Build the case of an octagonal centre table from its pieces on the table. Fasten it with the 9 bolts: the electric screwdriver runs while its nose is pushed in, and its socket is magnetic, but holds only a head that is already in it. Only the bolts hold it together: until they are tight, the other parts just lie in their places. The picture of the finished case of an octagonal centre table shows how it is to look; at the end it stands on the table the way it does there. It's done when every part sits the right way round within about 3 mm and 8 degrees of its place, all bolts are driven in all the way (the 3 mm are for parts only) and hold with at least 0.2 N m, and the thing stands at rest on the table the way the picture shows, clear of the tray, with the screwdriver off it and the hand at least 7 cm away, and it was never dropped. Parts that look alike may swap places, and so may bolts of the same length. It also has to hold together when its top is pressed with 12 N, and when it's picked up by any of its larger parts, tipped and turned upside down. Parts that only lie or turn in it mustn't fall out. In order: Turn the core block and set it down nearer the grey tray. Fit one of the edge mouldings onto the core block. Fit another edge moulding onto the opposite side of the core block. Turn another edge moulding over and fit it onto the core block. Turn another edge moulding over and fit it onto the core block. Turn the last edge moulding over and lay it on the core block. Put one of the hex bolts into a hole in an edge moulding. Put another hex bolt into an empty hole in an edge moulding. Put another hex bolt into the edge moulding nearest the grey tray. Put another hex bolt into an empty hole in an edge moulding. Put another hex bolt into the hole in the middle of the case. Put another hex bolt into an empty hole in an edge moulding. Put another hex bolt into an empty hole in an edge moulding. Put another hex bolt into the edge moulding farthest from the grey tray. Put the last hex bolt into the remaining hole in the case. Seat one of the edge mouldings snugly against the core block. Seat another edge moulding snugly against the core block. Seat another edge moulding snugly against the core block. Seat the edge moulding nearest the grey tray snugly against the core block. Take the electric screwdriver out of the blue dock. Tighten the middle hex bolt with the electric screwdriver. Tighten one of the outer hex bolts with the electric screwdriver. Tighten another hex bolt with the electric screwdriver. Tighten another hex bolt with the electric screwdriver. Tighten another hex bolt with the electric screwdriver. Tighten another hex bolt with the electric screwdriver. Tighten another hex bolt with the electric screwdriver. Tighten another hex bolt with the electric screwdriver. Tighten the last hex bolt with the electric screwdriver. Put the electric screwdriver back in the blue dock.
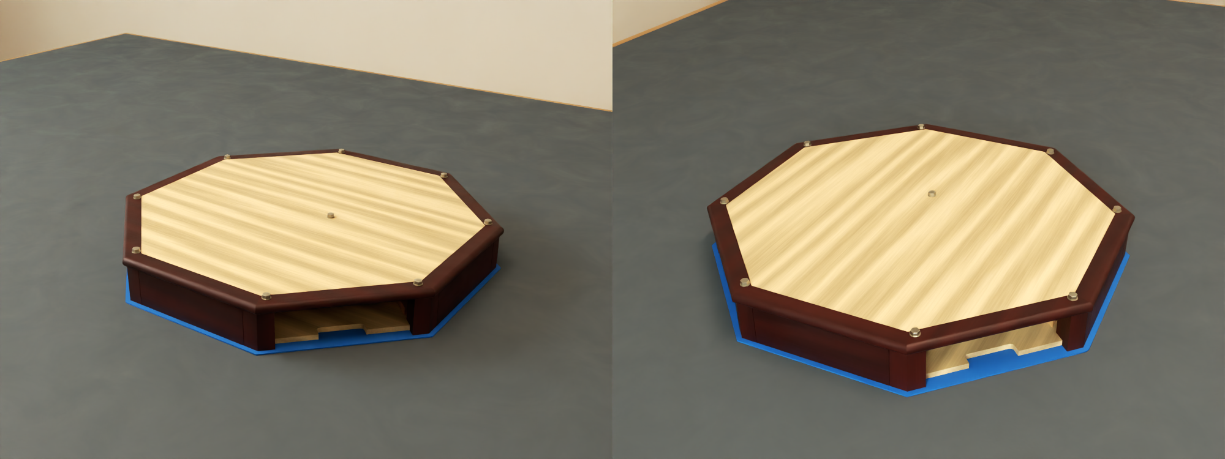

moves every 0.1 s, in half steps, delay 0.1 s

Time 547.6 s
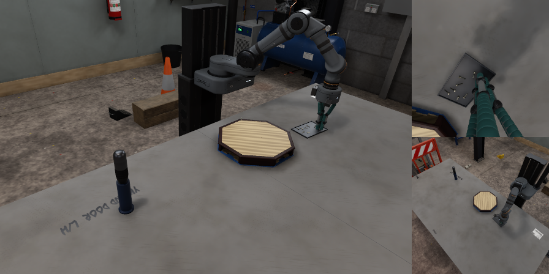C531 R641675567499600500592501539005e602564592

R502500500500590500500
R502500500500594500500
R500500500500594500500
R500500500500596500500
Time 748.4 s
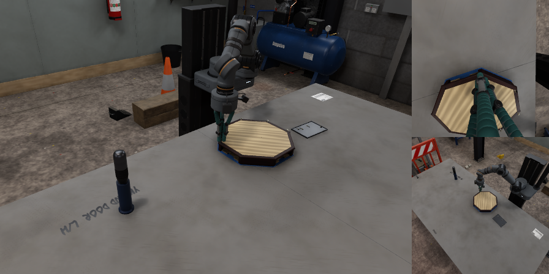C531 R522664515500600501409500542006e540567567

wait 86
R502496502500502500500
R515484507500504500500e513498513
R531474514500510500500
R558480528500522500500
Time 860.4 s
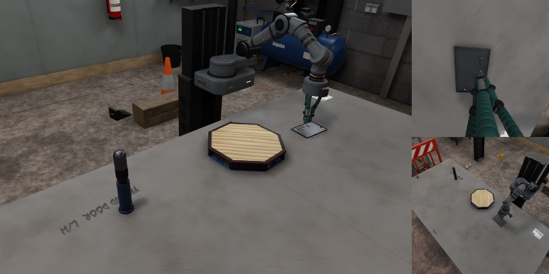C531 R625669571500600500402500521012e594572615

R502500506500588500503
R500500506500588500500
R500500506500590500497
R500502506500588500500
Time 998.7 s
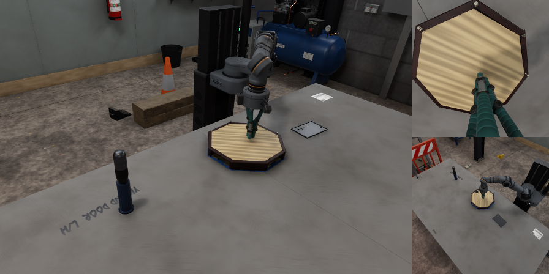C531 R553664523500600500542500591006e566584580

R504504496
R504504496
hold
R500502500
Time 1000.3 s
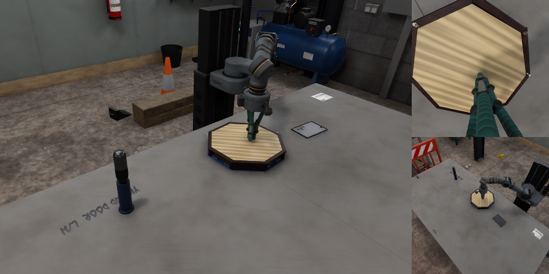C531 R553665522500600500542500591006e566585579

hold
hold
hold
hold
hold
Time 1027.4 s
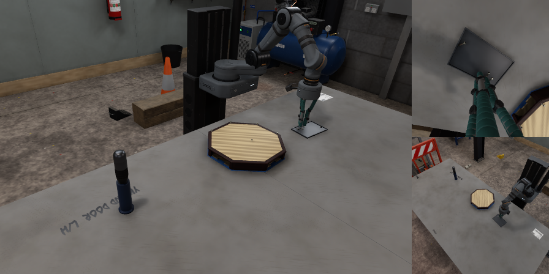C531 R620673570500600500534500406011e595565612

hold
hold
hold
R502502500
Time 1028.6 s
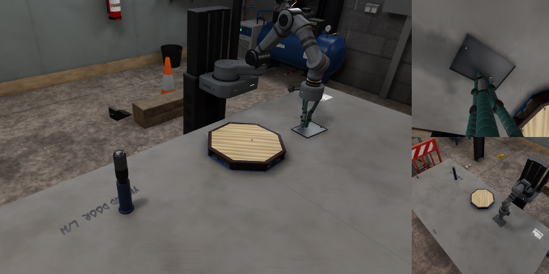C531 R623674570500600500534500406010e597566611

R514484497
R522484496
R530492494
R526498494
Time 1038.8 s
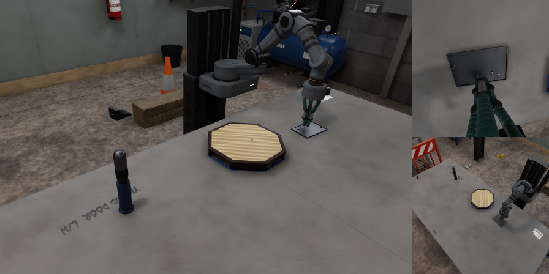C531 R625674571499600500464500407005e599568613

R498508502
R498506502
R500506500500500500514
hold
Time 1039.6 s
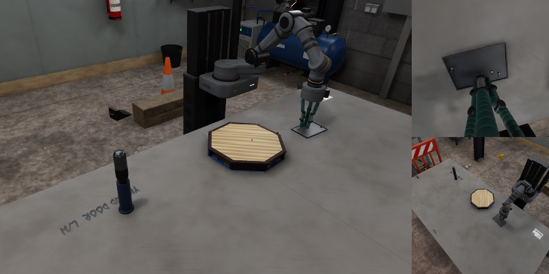C531 R625676571500600500458500409018e599568612

R498502502
R498502502
R498502502
R498502504
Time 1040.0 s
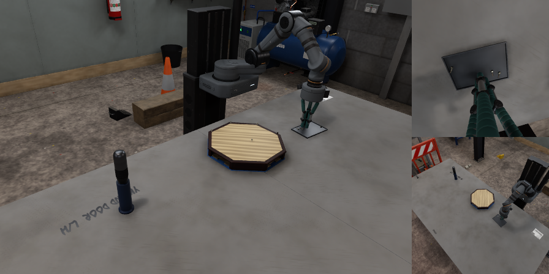C531 R625676572500600500458500409007e599568613

R498500504
R496500504
hold
hold
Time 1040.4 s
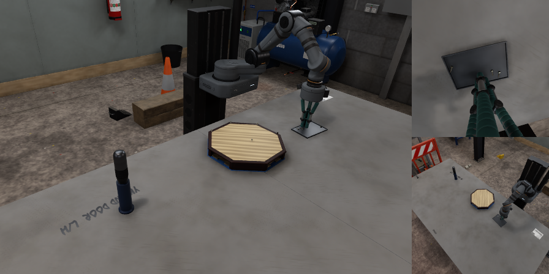C531 R625676572500600500458500409008e598568613

hold
hold
hold
R498496504
hold
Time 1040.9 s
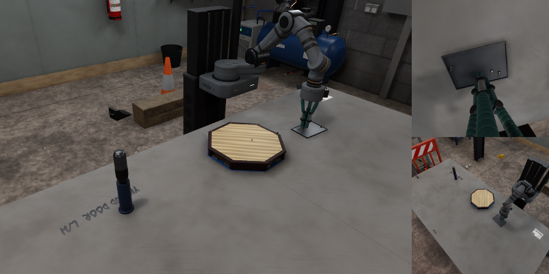C531 R624676572500600500458500409008e598568613

R498502504
hold
hold
hold
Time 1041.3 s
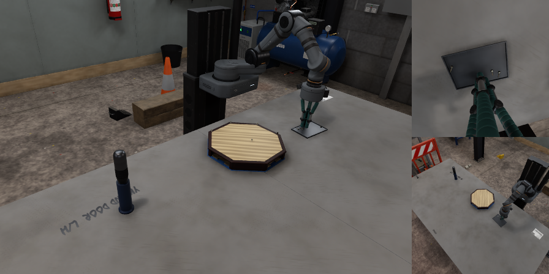C531 R625676572500600500458500409008e598568613

R496496504
hold
R498496504
R498502504
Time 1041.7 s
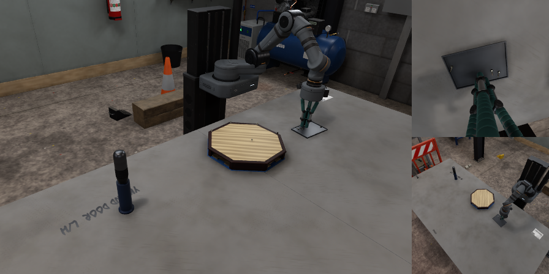C531 R624675572500600499458499409008e598568613

R498502502
R498500502
R498496504
R498496504
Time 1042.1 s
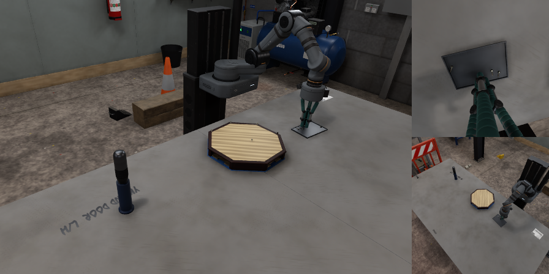C531 R624675572500600500458500409008e598568613

R498496504
R498496504
R496496504
hold
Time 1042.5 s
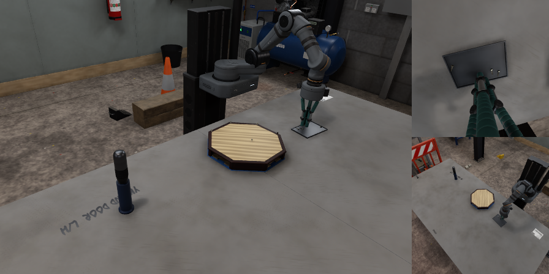C531 R624675572500600500458500409008e598567614

R496498504
hold
R500498502
R498498502
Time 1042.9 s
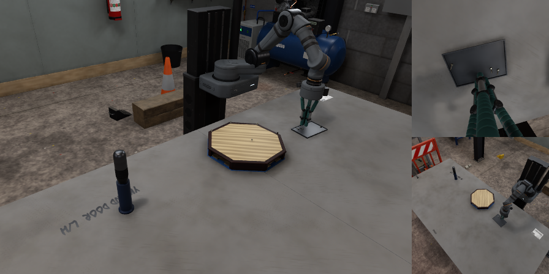C531 R624674573500600500458500409007e598567614

R498498502
hold
R500500502
hold
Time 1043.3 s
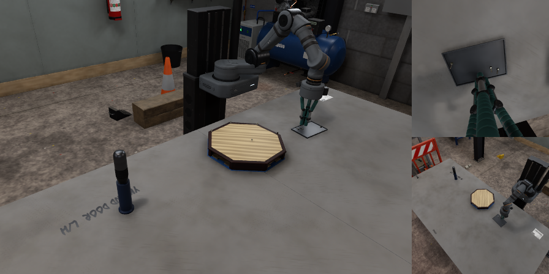C531 R624674573499600500458500409007e598567614

hold
R500502500500500500503
R500502500500500500503
R500500500500500500503
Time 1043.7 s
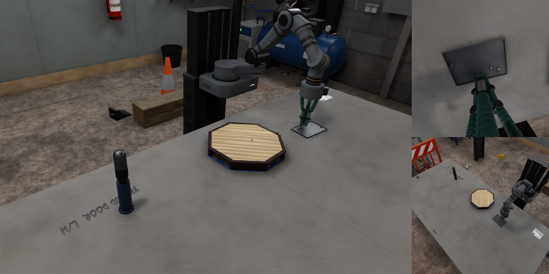C531 R624674573499600500458500409011e598567614

R500500500500500500496
hold
hold
hold
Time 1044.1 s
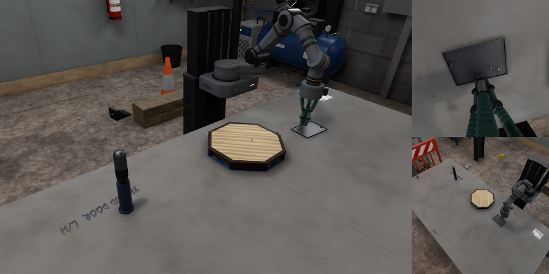C531 R624674573499600500458500409006e598567614

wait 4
R500498500
R500496500
R500492500
R500488500
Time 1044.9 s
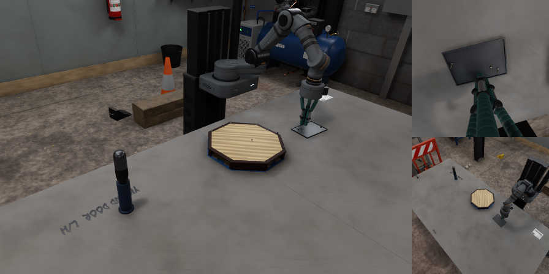C531 R624674573499600500458500409006e598567615

R500488500
R500490500
R500494500
hold
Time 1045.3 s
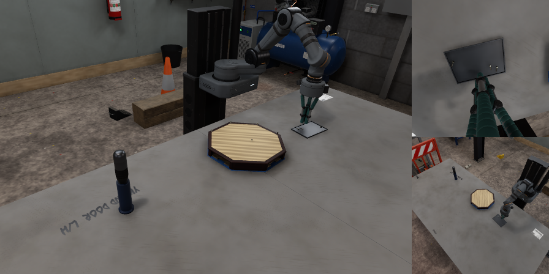C531 R624671573500600500458500409006e597566615

hold
R498500500
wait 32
R500494500
R500480500
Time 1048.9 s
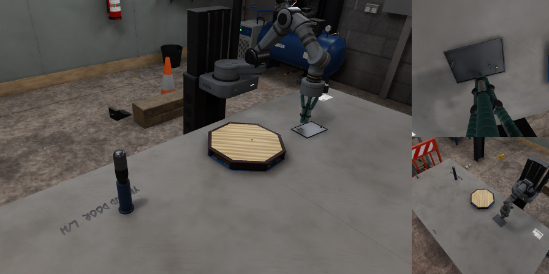C531 R623671573499600500458500409006e597565615

R500464498
R500452498
R500450500
R500458500
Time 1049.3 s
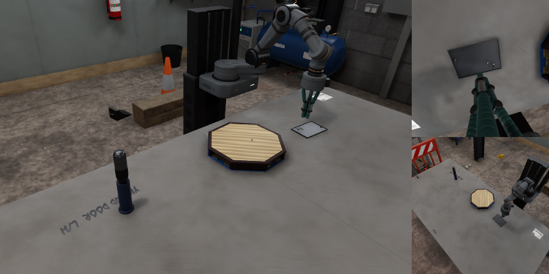C531 R623662573500600500458500409006e595563617

R500474500
R500490500
hold
hold
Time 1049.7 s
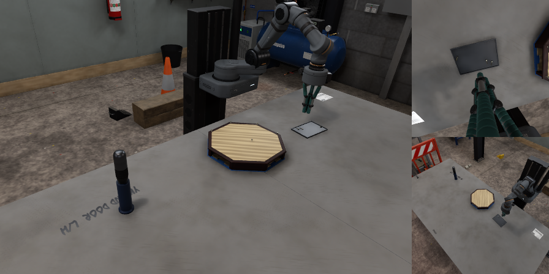C531 R623658573499600500458500409006e594561619

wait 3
B500499500
B500489500
B500474500
B500459500
B500451500
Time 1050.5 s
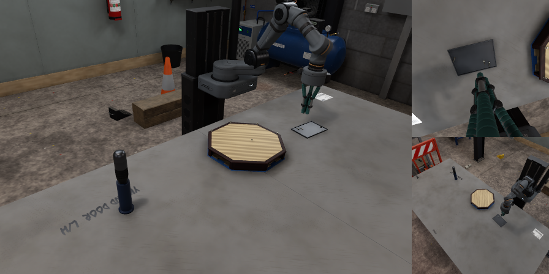C531 R620658570499600500458499409006e590561616

B500452500
B500460500
B500474500
R504500502500500500500
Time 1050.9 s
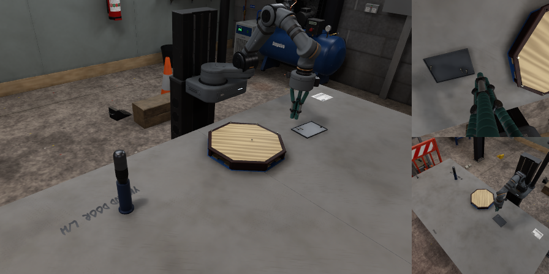C531 R604658556500600500458500409006e575561602

R504500504
R504500504
hold
hold
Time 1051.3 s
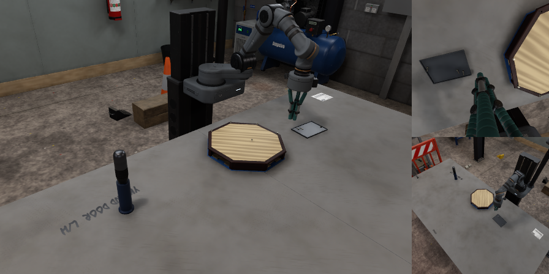C531 R603658556500600500458500409006e573561601

hold
hold
hold
hold
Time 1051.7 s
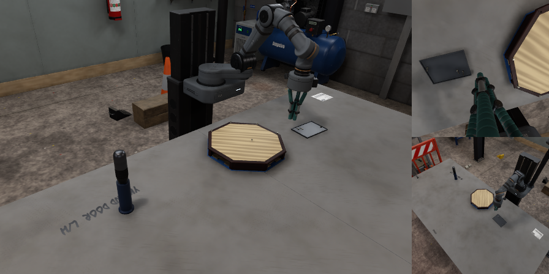C531 R603658555500600500458500409006e573561601

hold
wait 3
R493500488
R484500469
R470500444
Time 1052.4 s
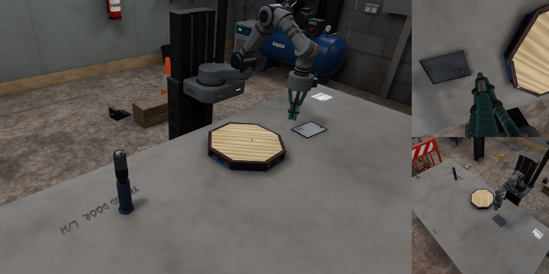C531 R602657554500600500458500409006e573561600

R458502423
R453502411
R453502409
R451500409
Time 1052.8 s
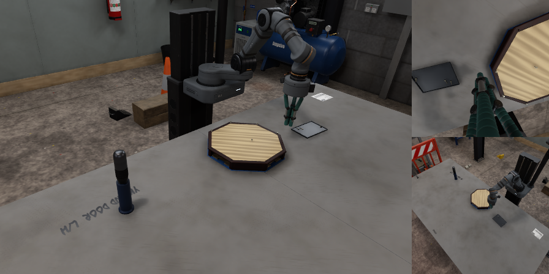C531 R594658539499600501458500409006e570563589

R449500407
R449500405
R451500405
R451500405
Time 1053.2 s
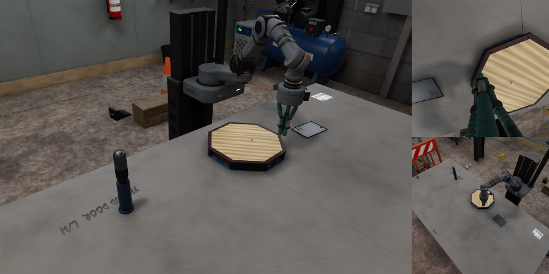C531 R583658519499600501458501409006e565568572

R451500407
R451500407
R451500407
R456504417
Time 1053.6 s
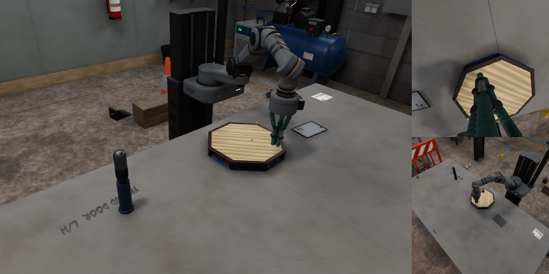C531 R572657498499600501458501409006e558576554

R467512436
R481520459
R493528480
R500526494e506516500
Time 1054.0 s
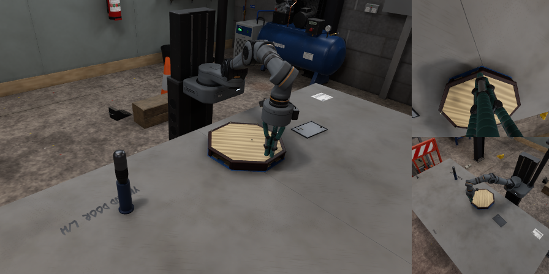C531 R565660484499600501458501409006e552585541

hold
hold
hold
hold
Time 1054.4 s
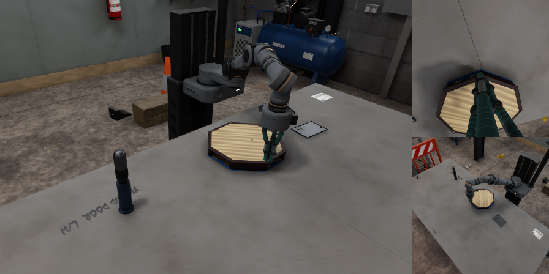C531 R565663483500600501458500409006e552587541

hold
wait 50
R498504502
R496506502
hold
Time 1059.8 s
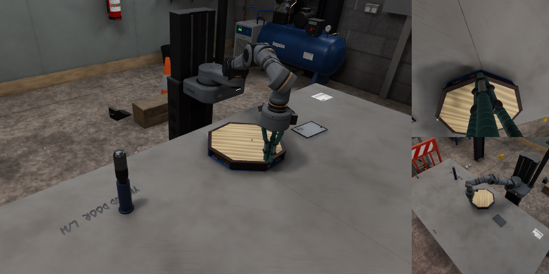C531 R564664484500600500458500409006e553587541

R498502502
R500504502
R500504500
R500504498
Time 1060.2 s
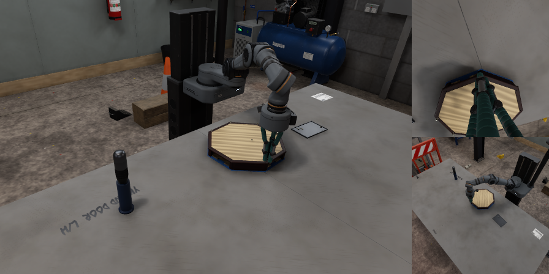C531 R564664484500600500458500409006e552586542

R500504498
hold
R500502500
hold
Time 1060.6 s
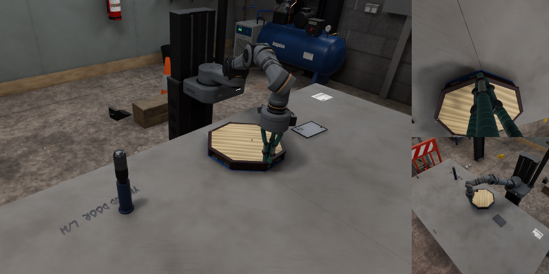C531 R564665484500600500458500409006e553587541

hold
hold
hold
hold
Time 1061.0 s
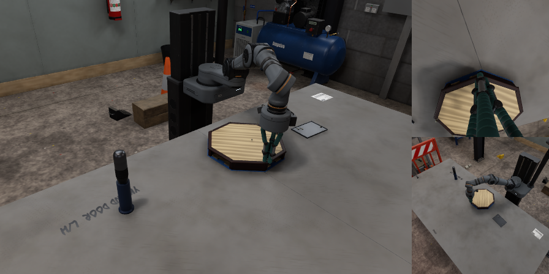C531 R564665484500600500458500409006e553587541

hold
hold
hold
hold
